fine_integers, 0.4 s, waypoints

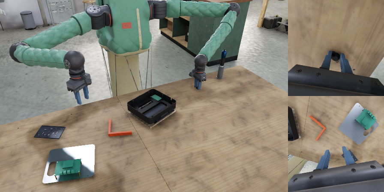R 732 -482 272, 0 0 -100, 58 -81 0, 40. L 541 335 12, 0 0 -100, -100 -3 0, 27. Camera 1693 -548 913, -76 31 -57, 39 92 -2
73172,-48189,27189,-29875,-9575,-11,4007,54065,33544,1213,22508,-21869,37,2677

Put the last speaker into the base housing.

73141,-48192,27217,-29872,-9570,-13,4007,54064,33530,2650,22556,-21827,54,1736
